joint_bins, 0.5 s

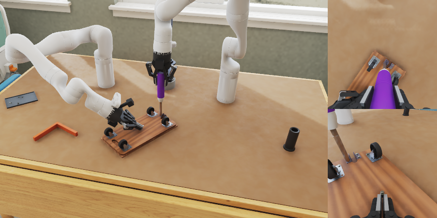R joints -29 83 -69 103 35 37 73, 430 -37 40, -26 73 -64, 94 34 0, 2. L joints 12 22 -49 109 19 56 111, 305 40 207, 2 -4 -100, 0 100 -4, 36. Camera 1430 303 868, -80 -18 -57, -22 98 0

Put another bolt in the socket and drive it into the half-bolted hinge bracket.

128 127 127 128 127 128 128 0 107 112 118 115 111 143 151 80
